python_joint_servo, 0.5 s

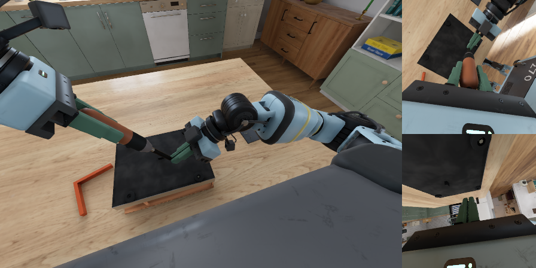R joints 80 44 -64 127 -96 54 -18, 386 -18 183, 0 79 -62, -100 0 0, 2. L joints 118 40 -63 121 -71 87 17, 385 77 350, 1 -44 -90, -94 -32 15, 32. Torso joints 412. Base. Head -18 53. Camera 181 -23 550, 57 -19 -80, -32 -95 0
right.servo_j([1.402, 0.767, -1.112, 2.219, -1.672, 0.948, -0.317])
right.gripper.move(0.002)
left.servo_j([2.066, 0.701, -1.102, 2.120, -1.234, 1.512, 0.290])
left.gripper.move(0.032)
torso.move(0.412)
base.move(0.000, 0.000, 0.000)
head.move(-0.321, 0.924)

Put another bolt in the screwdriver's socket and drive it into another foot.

right.servo_j([1.402, 0.767, -1.112, 2.221, -1.674, 0.947, -0.314])
right.gripper.move(0.017)
left.servo_j([2.066, 0.701, -1.101, 2.122, -1.236, 1.509, 0.292])
left.gripper.move(0.000)
head.move(-0.318, 0.925)
